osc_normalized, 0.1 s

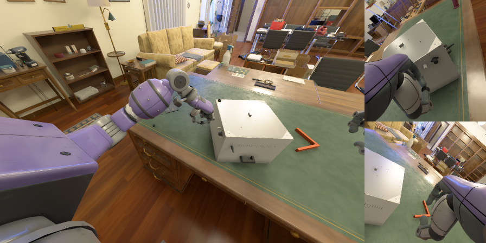R 545 -216 312, 20 0 -98, 96 18 20, 15, tips 17 26 107, 17 68 108, 7 43 74, -10 40 66. L 525 177 176, 0 0 -100, -55 83 0, 4, tips 18 -33 106, 19 -58 108, 6 -44 64, -10 -42 57. Base. Head 32 44. Camera 156 44 556, 61 39 -69, 54 -84 0

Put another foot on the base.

[0.000, 0.000, 0.000, 0.000, 0.000, 0.000, 0.69, 0.000, 0.000, 0.000, 0.000, 0.000, 0.000, 0.000, 0.000, 0.000, 0.000, 0.000, 0.000, 0.004, -0.090, 0.067, -0.003, 0.005, -0.085, 1.00, 0.000, 0.000, 0.000, 0.000, 0.000, 0.000, 0.000, 0.000, 0.000, 0.000, 0.000, 0.000, 0.000, 0.000, 0.000, 0.000, 0.000]
